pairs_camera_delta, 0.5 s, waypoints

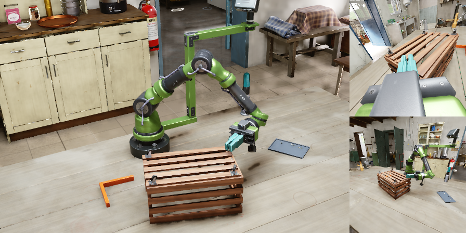R 194 104 1538, -60 44 -67, -80 -24 55, 6. Camera 981, -4 -89 -46

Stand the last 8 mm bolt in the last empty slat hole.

position x=-1 y=+6 z=+3 grip=-6
